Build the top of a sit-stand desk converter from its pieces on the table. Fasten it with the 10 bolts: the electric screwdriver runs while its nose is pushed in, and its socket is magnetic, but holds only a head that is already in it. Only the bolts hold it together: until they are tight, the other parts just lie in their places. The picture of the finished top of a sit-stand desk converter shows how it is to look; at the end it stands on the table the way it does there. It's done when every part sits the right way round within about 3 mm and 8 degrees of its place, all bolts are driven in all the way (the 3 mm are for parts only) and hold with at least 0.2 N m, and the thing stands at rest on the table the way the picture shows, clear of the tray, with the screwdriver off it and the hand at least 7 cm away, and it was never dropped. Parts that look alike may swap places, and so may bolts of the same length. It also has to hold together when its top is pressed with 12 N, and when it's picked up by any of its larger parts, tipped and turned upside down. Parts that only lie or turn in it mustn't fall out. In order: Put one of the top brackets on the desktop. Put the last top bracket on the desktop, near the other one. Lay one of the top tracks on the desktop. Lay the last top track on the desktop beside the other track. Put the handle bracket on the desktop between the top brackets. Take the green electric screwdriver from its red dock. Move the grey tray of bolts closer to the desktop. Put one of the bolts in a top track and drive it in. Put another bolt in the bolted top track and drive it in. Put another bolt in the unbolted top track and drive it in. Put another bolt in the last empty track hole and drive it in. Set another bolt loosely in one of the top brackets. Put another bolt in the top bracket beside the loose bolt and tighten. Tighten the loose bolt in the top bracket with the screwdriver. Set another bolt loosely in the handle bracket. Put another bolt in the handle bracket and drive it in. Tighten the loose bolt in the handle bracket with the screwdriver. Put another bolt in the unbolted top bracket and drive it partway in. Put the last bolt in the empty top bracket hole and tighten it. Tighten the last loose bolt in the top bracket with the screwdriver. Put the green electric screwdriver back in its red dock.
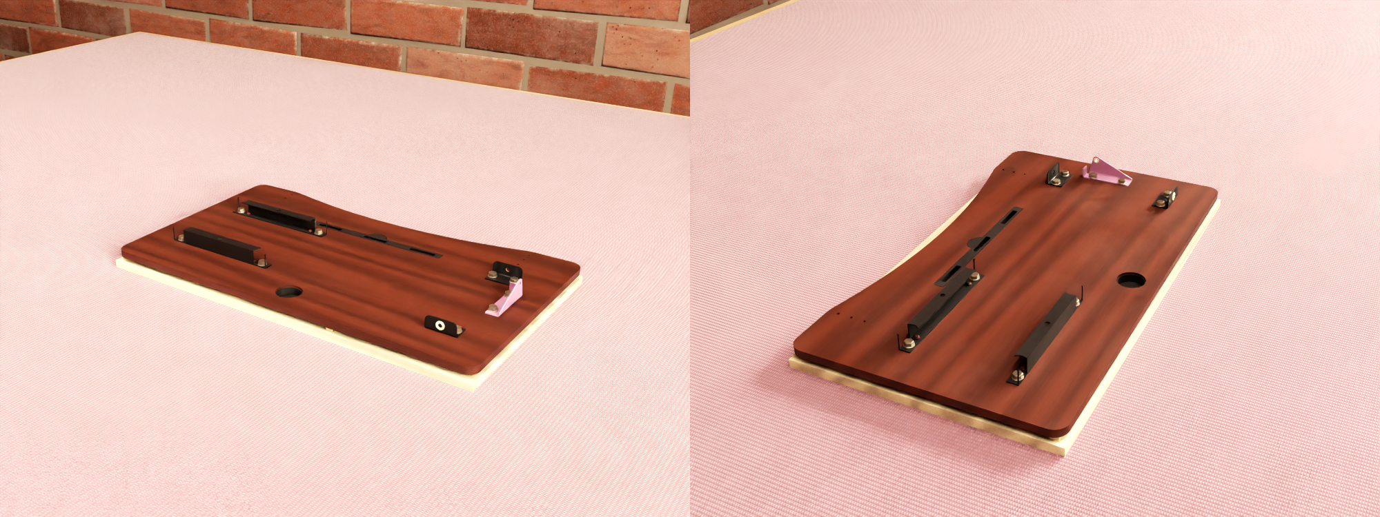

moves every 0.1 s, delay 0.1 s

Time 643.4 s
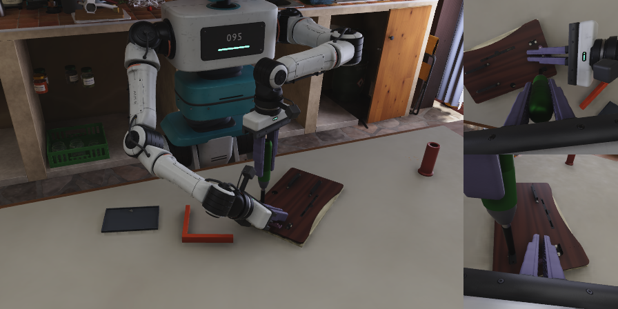C531 R538685481564557552563500423008e444642501 L523654487500600499429500430032e578587538

hold
hold
hold
hold
hold
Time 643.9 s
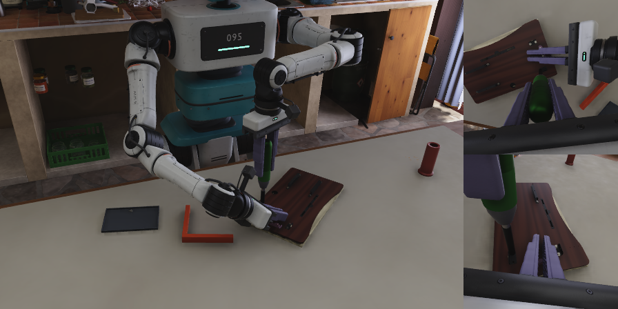C531 R538685481564557552563500423008e444642501 L523654487500600499429500430032e578587538

hold
hold
hold
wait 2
L500502500
L500500500
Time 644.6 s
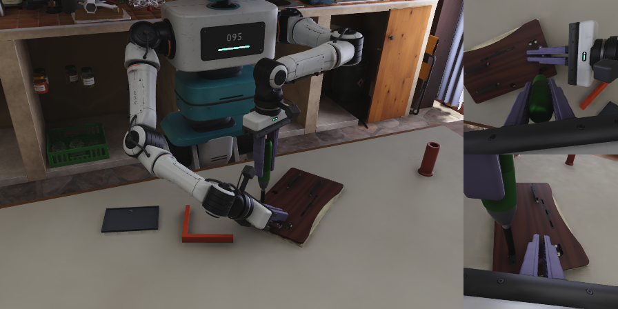C531 R538685481564557552563500423008e444642501 L523654487500600499429500430032e578587538

L500499500
hold
L500499500
hold
hold
